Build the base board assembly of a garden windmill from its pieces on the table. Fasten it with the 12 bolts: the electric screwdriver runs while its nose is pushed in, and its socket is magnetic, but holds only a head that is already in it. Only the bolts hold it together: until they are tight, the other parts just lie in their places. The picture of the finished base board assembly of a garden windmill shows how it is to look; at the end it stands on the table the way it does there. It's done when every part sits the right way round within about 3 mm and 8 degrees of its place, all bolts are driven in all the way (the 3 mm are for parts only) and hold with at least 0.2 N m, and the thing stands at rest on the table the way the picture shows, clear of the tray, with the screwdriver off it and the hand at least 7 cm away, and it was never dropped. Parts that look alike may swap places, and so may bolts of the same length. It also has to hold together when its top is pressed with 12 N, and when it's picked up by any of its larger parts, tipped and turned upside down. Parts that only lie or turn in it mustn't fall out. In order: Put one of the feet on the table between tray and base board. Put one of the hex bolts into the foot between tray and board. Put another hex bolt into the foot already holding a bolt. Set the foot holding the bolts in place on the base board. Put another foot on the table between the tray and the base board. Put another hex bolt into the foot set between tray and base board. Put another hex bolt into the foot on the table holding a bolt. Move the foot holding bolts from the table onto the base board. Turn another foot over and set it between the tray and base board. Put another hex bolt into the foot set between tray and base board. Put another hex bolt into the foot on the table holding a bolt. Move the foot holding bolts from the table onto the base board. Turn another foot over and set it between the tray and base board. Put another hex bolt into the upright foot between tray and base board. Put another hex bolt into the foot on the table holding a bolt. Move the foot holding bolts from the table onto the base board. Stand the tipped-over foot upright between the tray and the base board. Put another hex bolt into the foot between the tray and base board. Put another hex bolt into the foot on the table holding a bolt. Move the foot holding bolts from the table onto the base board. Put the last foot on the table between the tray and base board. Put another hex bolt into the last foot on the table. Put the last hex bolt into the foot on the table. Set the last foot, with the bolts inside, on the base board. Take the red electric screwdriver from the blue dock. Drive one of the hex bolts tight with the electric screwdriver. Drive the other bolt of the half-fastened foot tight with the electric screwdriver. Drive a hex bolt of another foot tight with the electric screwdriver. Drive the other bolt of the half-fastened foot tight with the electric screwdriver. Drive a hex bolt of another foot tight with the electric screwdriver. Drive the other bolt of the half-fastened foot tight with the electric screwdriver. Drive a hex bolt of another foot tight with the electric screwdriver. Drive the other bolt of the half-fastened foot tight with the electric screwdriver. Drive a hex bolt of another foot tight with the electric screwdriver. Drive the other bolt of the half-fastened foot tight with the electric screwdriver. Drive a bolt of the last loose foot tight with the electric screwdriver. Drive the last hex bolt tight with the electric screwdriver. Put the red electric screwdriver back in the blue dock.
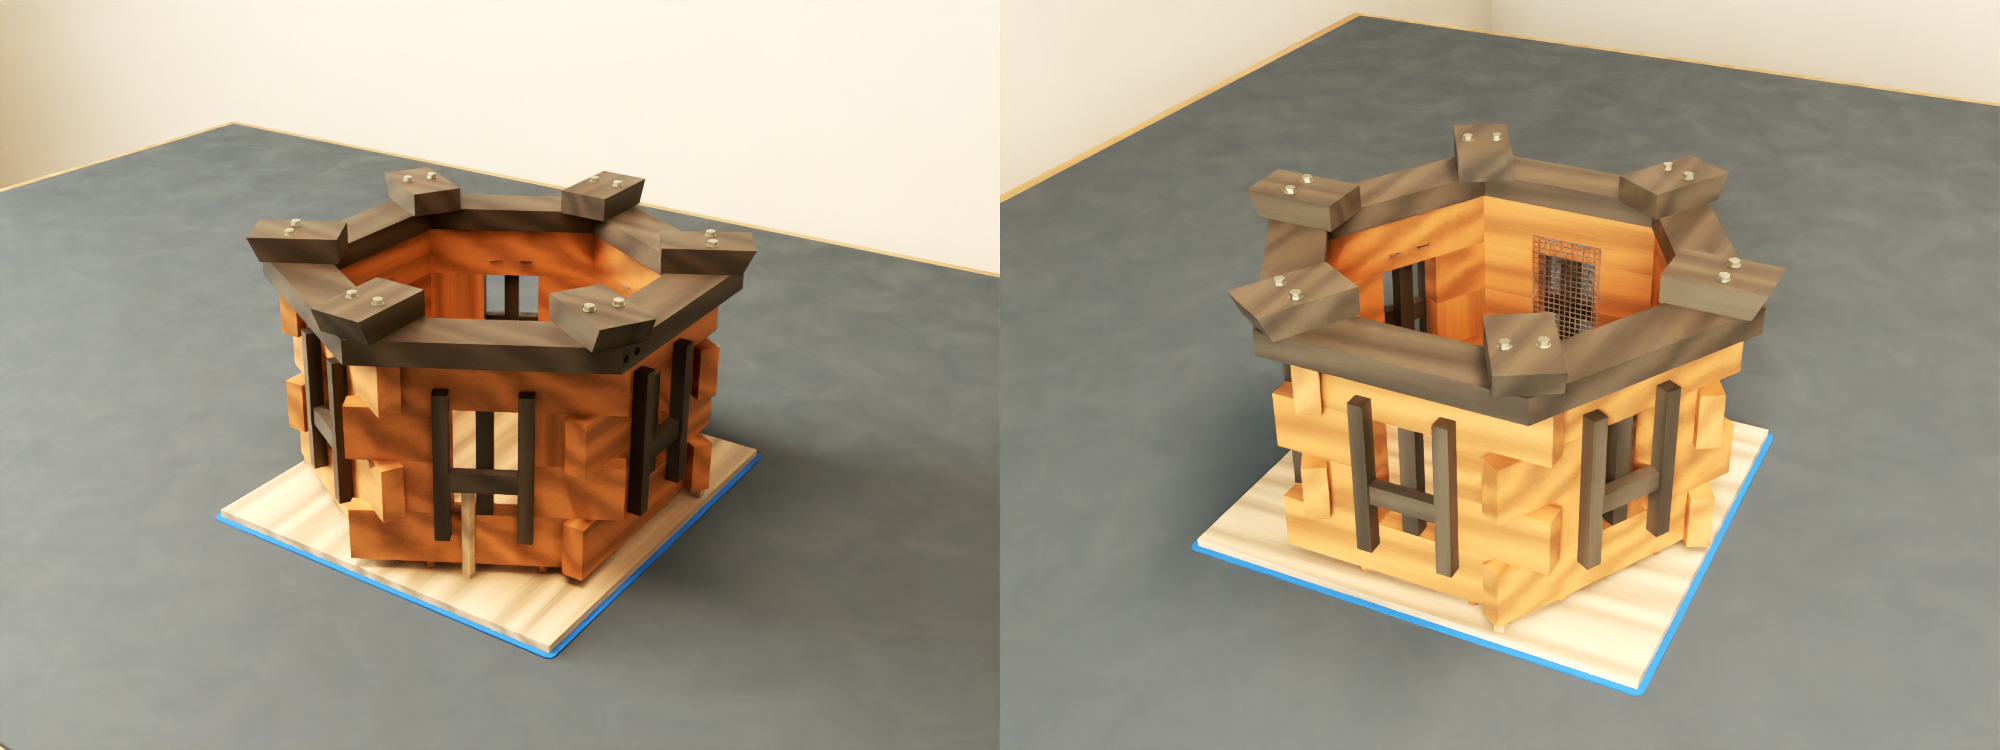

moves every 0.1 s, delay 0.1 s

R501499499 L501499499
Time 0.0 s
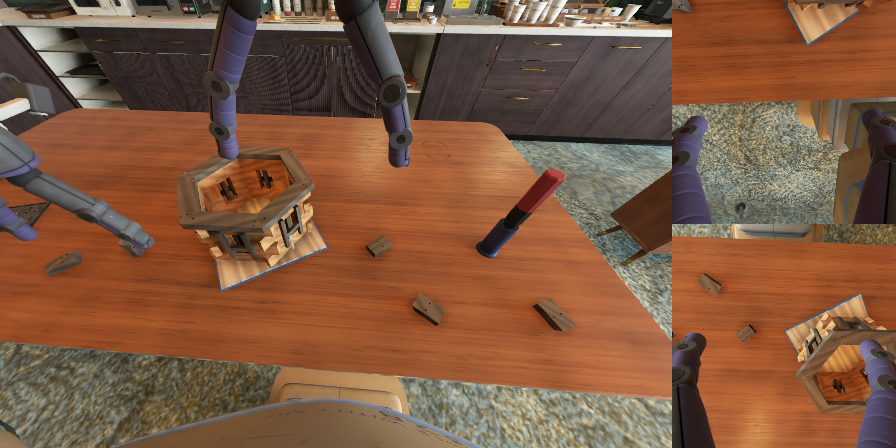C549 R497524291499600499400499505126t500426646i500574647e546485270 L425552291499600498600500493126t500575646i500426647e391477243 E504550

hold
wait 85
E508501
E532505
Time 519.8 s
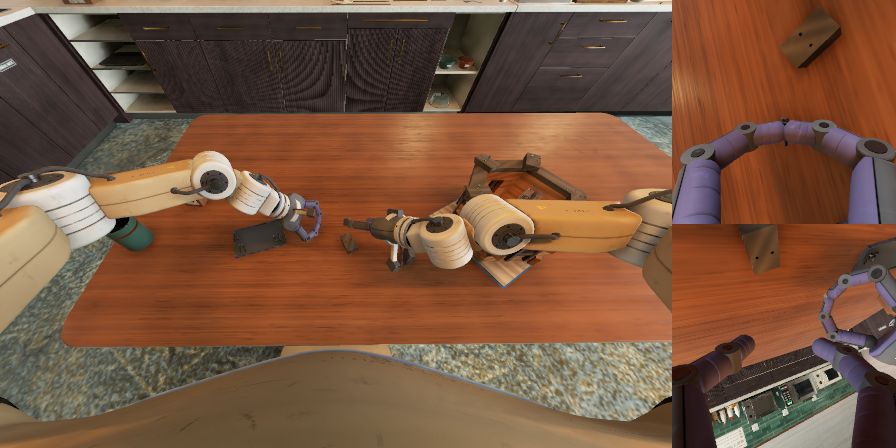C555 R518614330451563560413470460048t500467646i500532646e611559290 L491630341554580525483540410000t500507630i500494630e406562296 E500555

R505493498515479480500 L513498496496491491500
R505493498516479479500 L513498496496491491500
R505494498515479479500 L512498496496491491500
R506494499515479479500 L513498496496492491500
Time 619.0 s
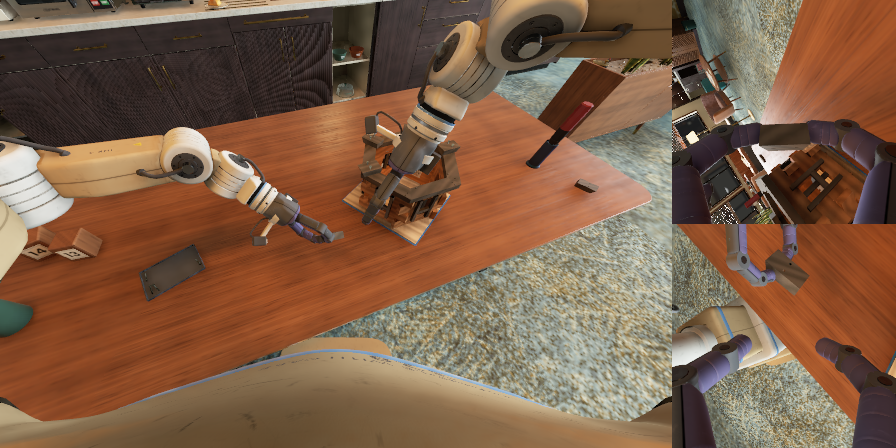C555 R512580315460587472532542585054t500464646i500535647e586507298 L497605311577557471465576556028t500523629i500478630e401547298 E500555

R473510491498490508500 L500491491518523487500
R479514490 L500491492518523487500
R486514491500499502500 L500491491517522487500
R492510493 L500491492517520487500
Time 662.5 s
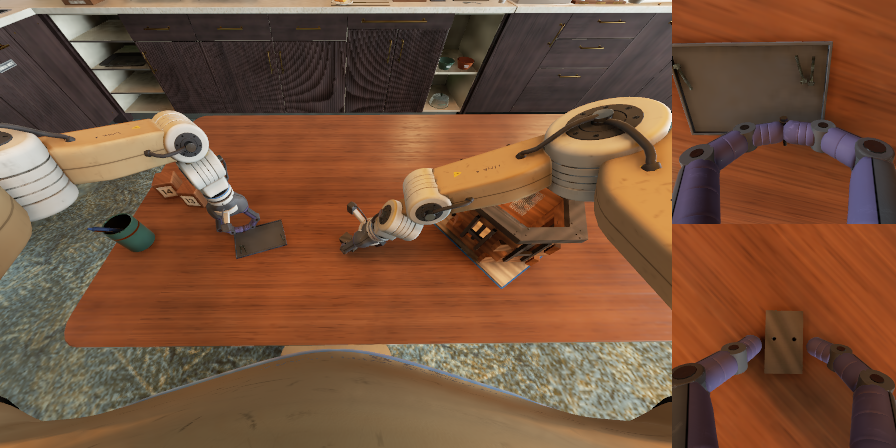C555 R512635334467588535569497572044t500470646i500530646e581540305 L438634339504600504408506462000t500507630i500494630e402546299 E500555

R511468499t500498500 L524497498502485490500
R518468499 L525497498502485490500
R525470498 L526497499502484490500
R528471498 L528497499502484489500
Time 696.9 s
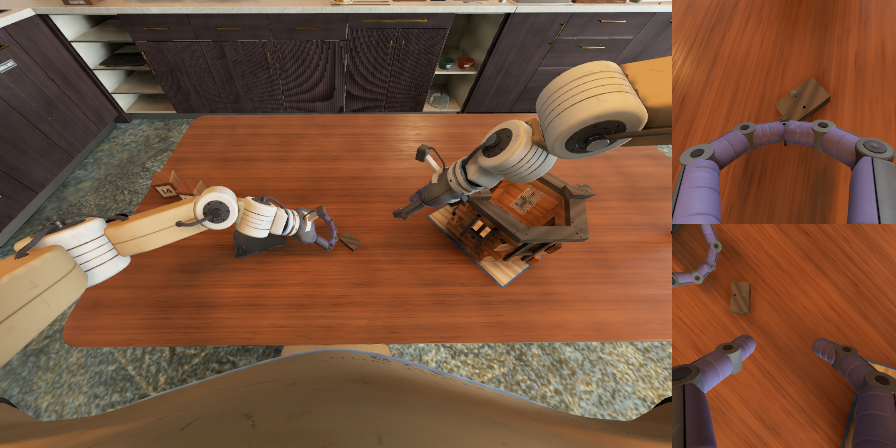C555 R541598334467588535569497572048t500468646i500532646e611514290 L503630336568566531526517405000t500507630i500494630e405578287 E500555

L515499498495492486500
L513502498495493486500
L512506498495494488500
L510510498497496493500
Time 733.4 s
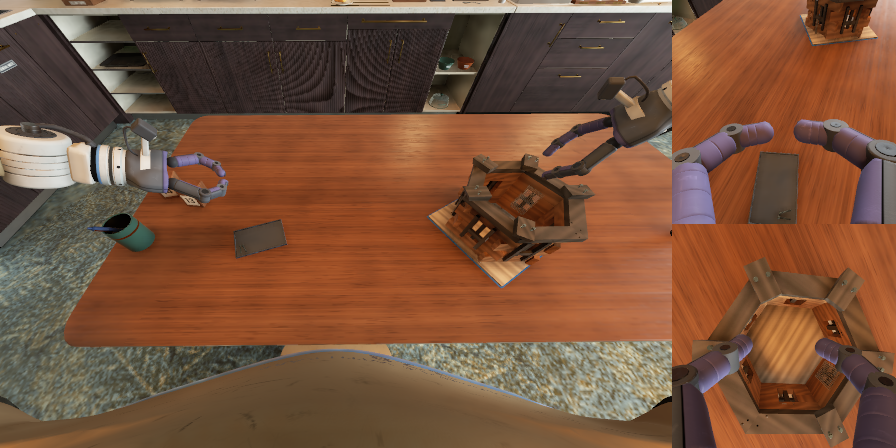C555 R610572343468590529552491585053t500465646i500535646e632514268 L447579333578552535541500409015t500516630i500484630e364546259 E500555

R502492510500523510500
R502493508500516508500i500500501
R501495504500510505500
hold
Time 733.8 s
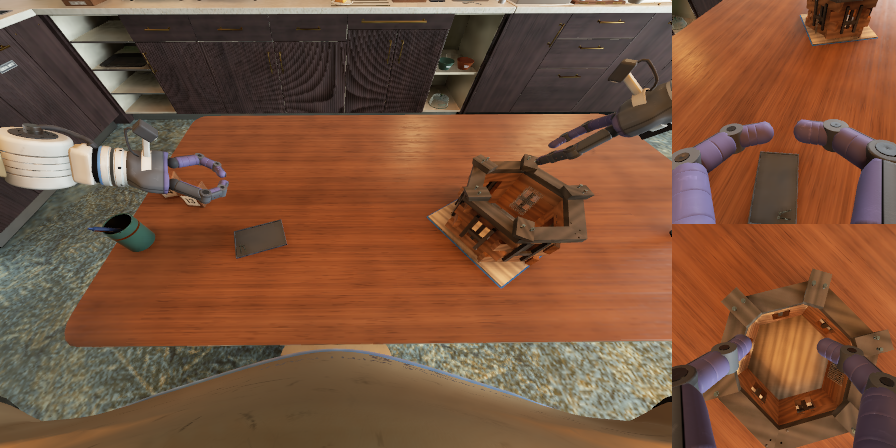C555 R611570347466587537572498569055t500464646i500536647e633516267 L447579334578552535541500409015t500516630i500484630e364546259 E500555

hold
hold
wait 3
B500495499
B499486495
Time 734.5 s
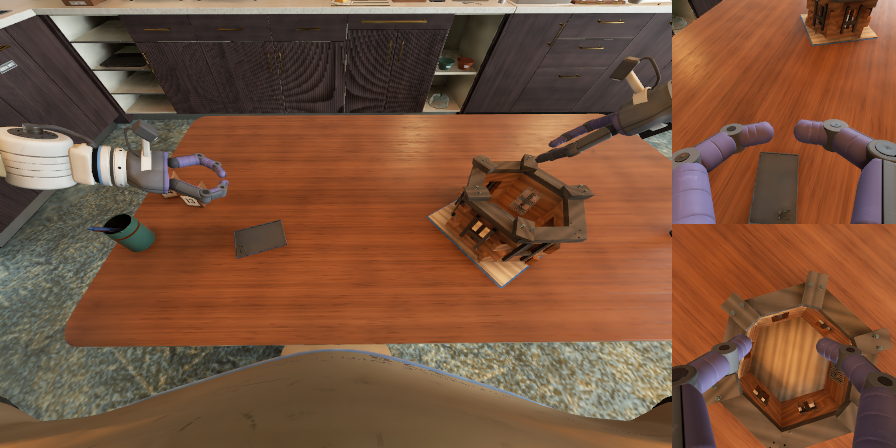C555 R611570347466586538573498569055t500464646i500535647e634516267 L447579334578552535541500409015t500516630i500484630e364546259 E500555

R502499499 B497475491
B496464488
B495453485
B494444481
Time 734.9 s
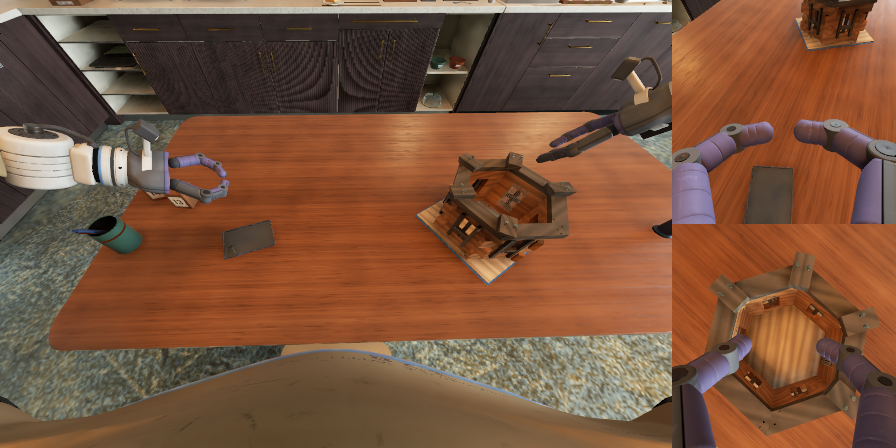C555 R611570347467586538573498569055t500464646i500535647e638516265 L447579333578552535541500409015t500516630i500484630e368546260 E500555

B493439479
B493435478
B493432478
B493433478
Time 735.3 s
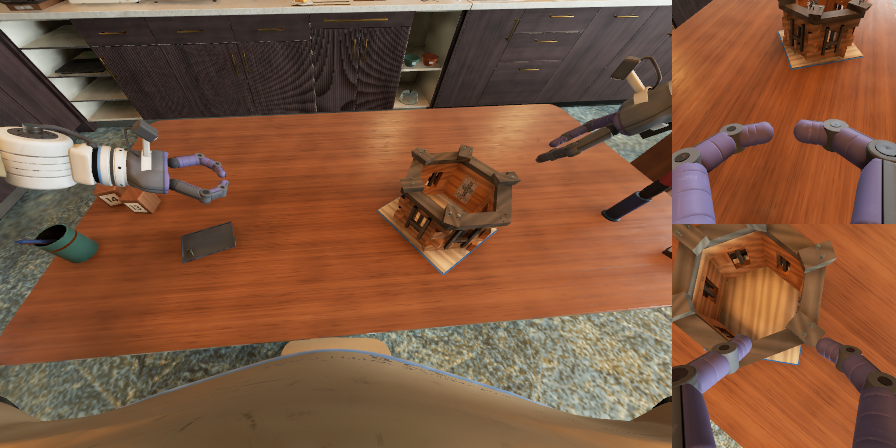C555 R611570347467586538573498569055t500464646i500535647e638516265 L447579333578552535541500409015t500516630i500484630e368546260 E500555

B493438479
B494444481
B495451484
B496462487
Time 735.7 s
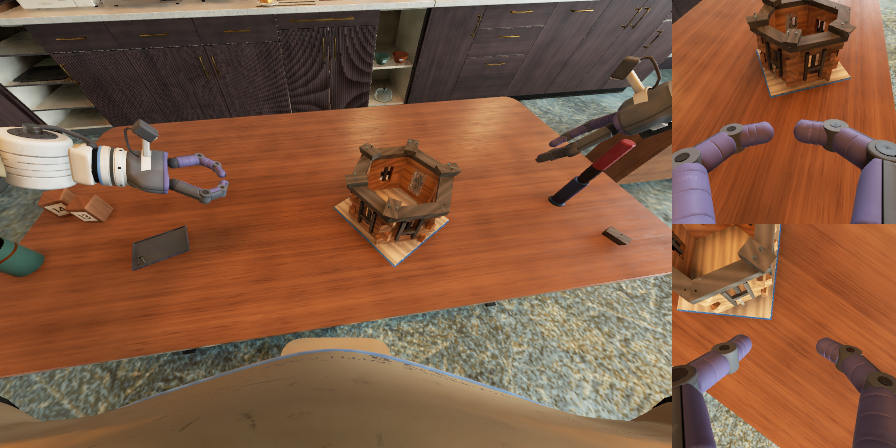C555 R610570347466586538573498569055t500464646i500535647e635516266 L447579333577553535541500409015t500516630i500484630e365546259 E500555

B497473491
B498485495
B500492497
B504489496
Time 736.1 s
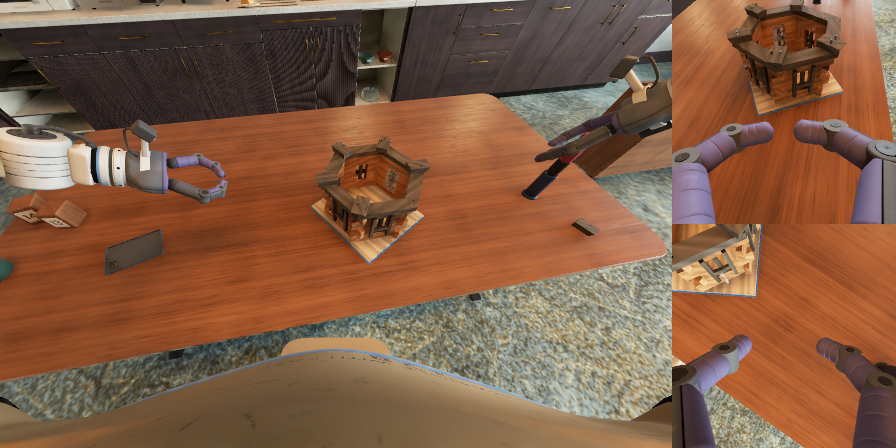C555 R610570347466586538572498569055t500464646i500535647e633516267 L446579334577552535542500409015t500516630i500484630e363546259 E500555

B508479492
B512467488
B516457485
B519449482
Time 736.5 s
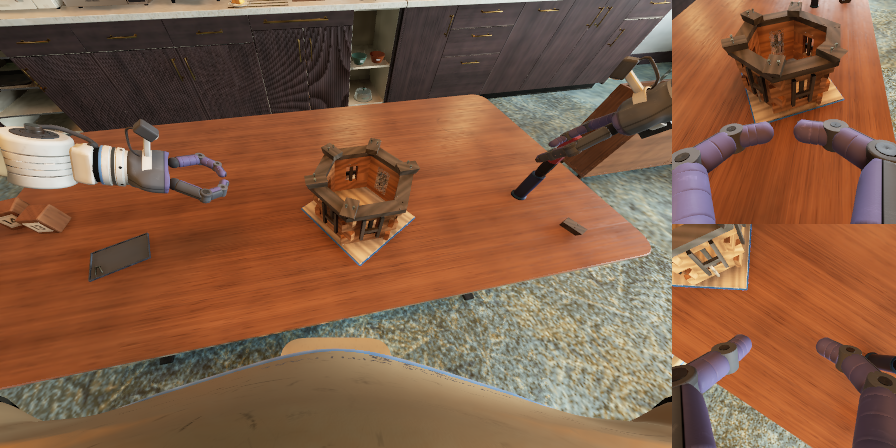C555 R611570347467586538573498569055t500464646i500535647e637516267 L447579334578552535541500409015t500516630i500484630e368546262 E500555

B521441478
B522438477
B523436477
B522438477
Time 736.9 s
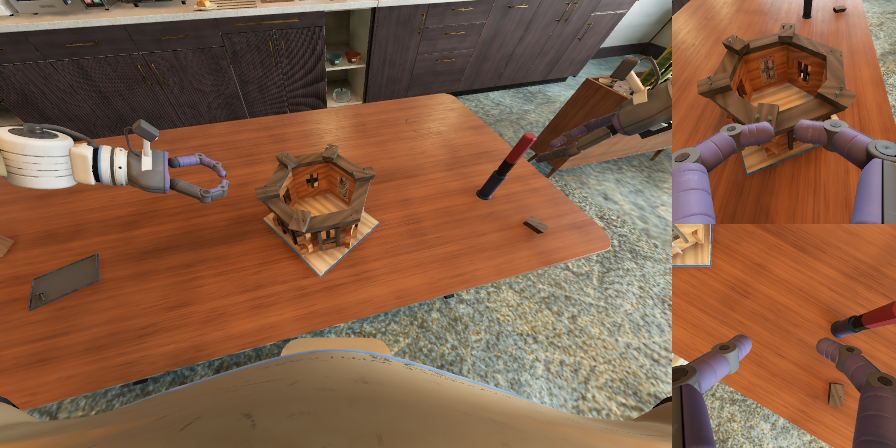C555 R611570347466586538573498569055t500464646i500535647e637516267 L447579334578552535541500409015t500516630i500484630e367546261 E500555

B521440478
B520446480
B517454483
B513465487
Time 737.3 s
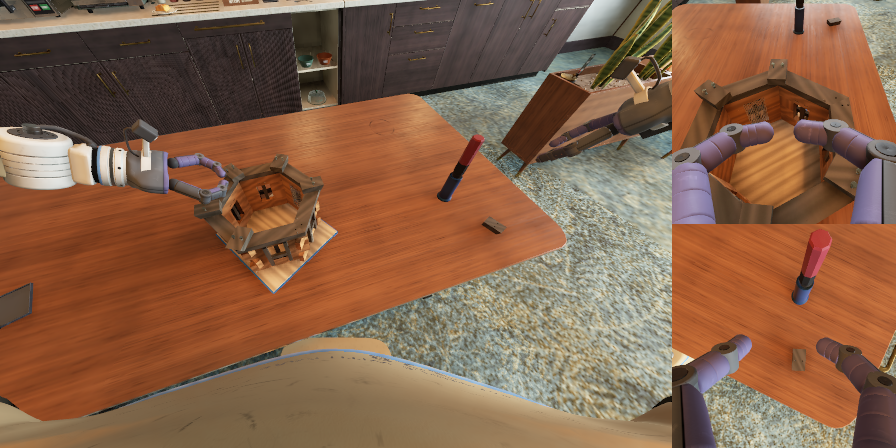C555 R611570347466586538573498569055t500464646i500535647e635516266 L447579333577553535541500409015t500516630i500484630e365546260 E500555

B509476491
B505487495
hold
hold
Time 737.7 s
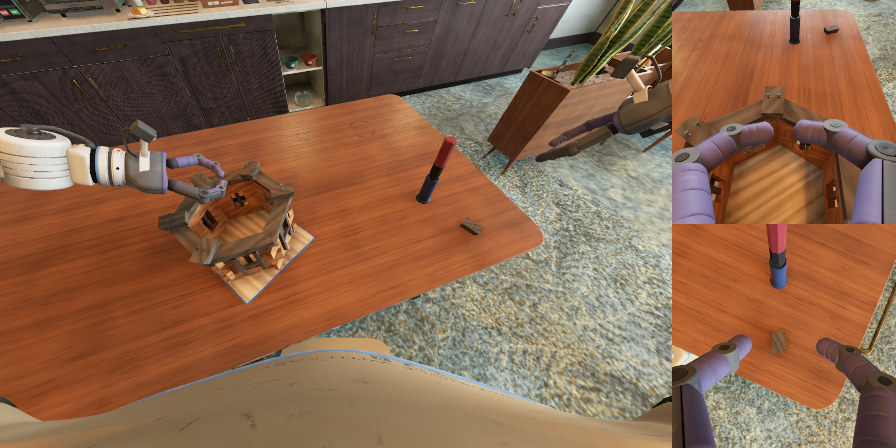C555 R610570347466586538572498569055t500464646i500535647e632516266 L446579333577552535541500409015t500516630i500484630e362546258 E500555

hold
hold
hold
hold
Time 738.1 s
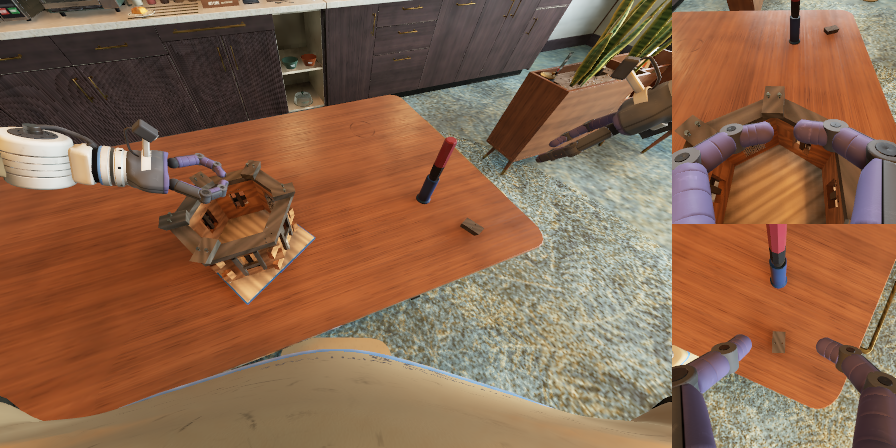C555 R611570347466586538573498569055t500464646i500535647e633516267 L447579334578552535541500409015t500516630i500484630e364546259 E500555

hold
hold
hold
hold
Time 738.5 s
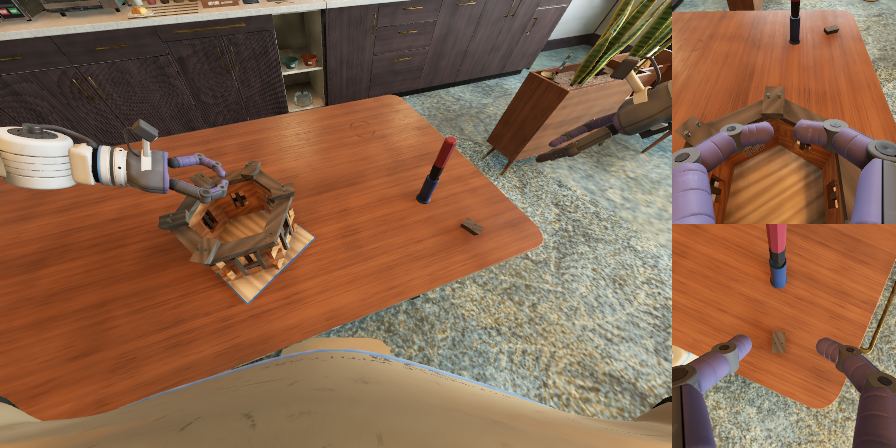C555 R611570347466586538573498569055t500464646i500535647e633516267 L447579334578552535541500409015t500516630i500484630e364546259 E500555

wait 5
R500501499
R500506498
R500514498
R500526498
